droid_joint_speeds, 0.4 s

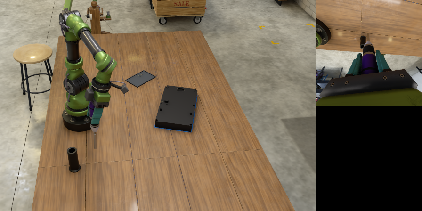R joints 45 0 -21 102 -46 97 69, 78 -328 1042, -28 -9 -96, 32 -95 0, 39. Camera 143 -1389 1902, 13 78 -61, 99 -14 3

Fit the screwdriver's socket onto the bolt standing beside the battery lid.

[-0.35, -0.04, 0.33, 0.14, 0.08, -0.22, -0.12, 0.69]
